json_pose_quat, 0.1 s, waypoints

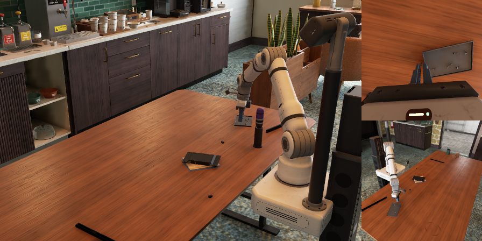R 528 -395 47, 5 1 -100, 29 -96 0, 6. Base. Camera -446 1516 930, 54 -75 -39, -81 -58 0
{"arm": {"position": [0.528, -0.395, 0.047], "rotation": [0.002, -0.989, -0.145, -0.024], "gripper": 0.006}, "base": [0.000, 0.000, 0.000]}

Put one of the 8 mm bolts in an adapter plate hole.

{"arm": {"position": [0.524, -0.321, 0.064], "rotation": [-0.014, -0.981, -0.180, 0.077], "gripper": 0.000}}
